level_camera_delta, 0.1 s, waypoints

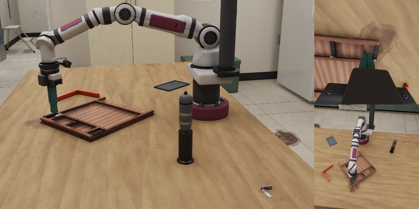R -381 447 1260, -1 100 1, -77 -2 64, 0. Camera 1254, -1 33 95, 100 2 0

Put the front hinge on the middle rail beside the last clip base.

R501501499501501500500
